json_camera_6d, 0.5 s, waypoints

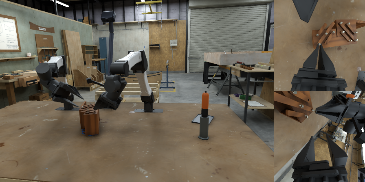R -273 51 910, 81 52 -26, 54 -84 2, 40. L -206 81 954, -51 80 31, 12 -29 95, 5. Camera 419, -3 -98 -21
{"right": {"position": [-0.273, 0.051, 0.910], "rotation": [0.207, 0.160, 0.965, 0.544, -0.839, 0.022], "gripper": 0.040}, "left": {"position": [-0.206, 0.081, 0.954], "rotation": [-0.850, -0.524, -0.053, 0.121, -0.292, 0.949], "gripper": 0.005}}

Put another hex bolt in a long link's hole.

{"right": {"position": [-0.273, 0.051, 0.910], "rotation": [0.207, 0.158, 0.966, 0.543, -0.839, 0.022], "gripper": 0.040}, "left": {"position": [-0.207, 0.085, 0.953], "rotation": [-0.850, -0.523, -0.053, 0.121, -0.293, 0.948], "gripper": 0.000}}
